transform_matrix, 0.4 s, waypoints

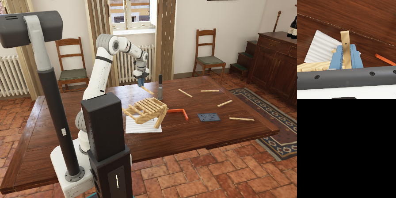R 319 -486 228, 6 1 -100, 6 -100 0, 15. Base. Camera -782 227 874, 70 -50 -50, -58 -82 0
matrix: 0.996 0.064 0.059 0.319 0.064 -0.998 0.006 -0.486 0.059 -0.002 -0.998 0.228; gripper: 0.015
base: 0.000 0.000 0.000

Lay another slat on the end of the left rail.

matrix: 0.996 0.064 0.065 0.204 0.064 -0.998 0.008 -0.518 0.065 -0.003 -0.998 0.222; gripper: 0.010
